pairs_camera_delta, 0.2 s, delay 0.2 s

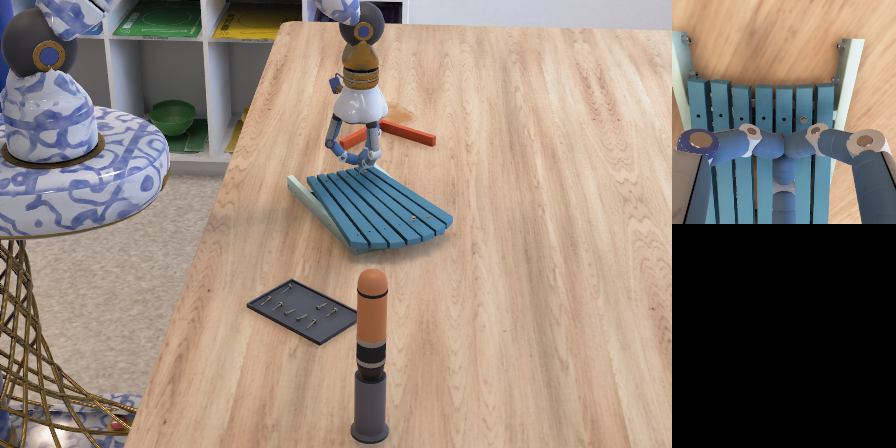R 41 -104 1940, 0 88 48, 100 2 -3, 0, tips 0 -8 132, 7 4 133, -7 4 132. Base. Camera 903, 0 -88 -48

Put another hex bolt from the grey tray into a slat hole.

position x=-4 y=-2 z=+8 thumb thumb_x=+0 thumb_y=+6 thumb_z=-4 index index_x=-8 index_y=-5 index_z=-6 middle middle_x=+6 middle_y=-4 middle_z=-6 | base forward=+0 left=+0 turn_left=+0.0
